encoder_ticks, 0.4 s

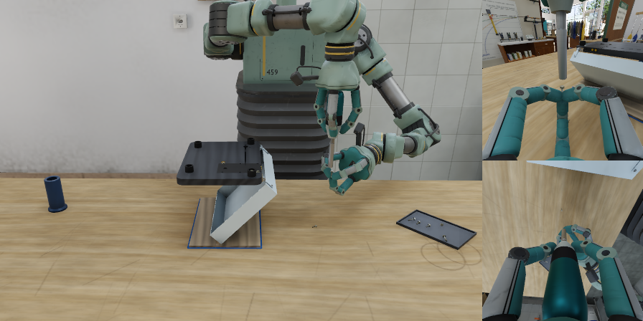R joints 103 -4 -93 60 -113 112 49, 548 83 247, 0 2 -100, -93 37 1, 22, tips 0 -19 146, 20 12 147, -13 9 146. L joints 20 38 -40 113 -144 17 -64, 545 81 125, 71 -71 -7, -60 -64 48, 0, tips 0 8 131, 7 -5 131, -7 -4 130. Torso joints 320. Base. Camera 1416 -90 515, -93 -4 -37, -4 100 -1
3222,2001,987,2728,767,3317,2605,22,0,-19,146,20,12,147,-13,9,146,2280,2484,1597,3332,412,2246,1323,0,0,8,131,7,-5,131,-7,-4,130,320,0,0,2048

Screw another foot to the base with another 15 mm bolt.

3218,2003,986,2734,765,3314,2607,8,0,7,130,-12,-9,123,16,-9,122,2279,2484,1597,3332,413,2245,1322,0,0,7,131,4,-2,129,-5,-3,129,320,0,0,2048
